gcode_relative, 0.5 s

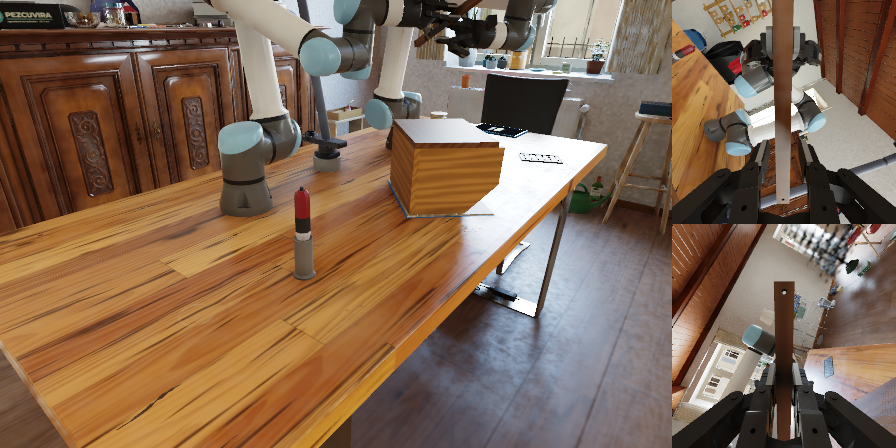R 440 -39 504, 49 87 -4, 34 -24 -91, 16. L 378 51 459, -49 -87 6, -33 25 91, 33. Camera 989 -1130 489, -58 69 -43, 76 64 1

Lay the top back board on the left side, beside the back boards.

T1 G91 G1 X0.0 Y0.0 Z0.0 A0.0 B0.0 C0.0 S0.0
T2 G91 G1 X-0.9 Y-1.2 Z-0.3 A0.0 B0.0 C0.0 S0.2
